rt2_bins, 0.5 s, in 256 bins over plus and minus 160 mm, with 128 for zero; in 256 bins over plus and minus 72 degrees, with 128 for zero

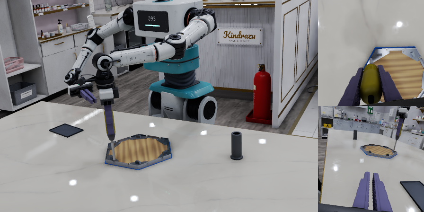R 361 -260 91, 17 96 -23, 98 -17 0, 8. L 637 234 151, 1 1 -100, -59 -81 -1, 34. Base. Camera 1464 1359 721, -66 -68 -34, -70 71 -7

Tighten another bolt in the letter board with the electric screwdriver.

0 128 128 128 128 128 128 237 121 148 147 127 128 120 207 128 128 128
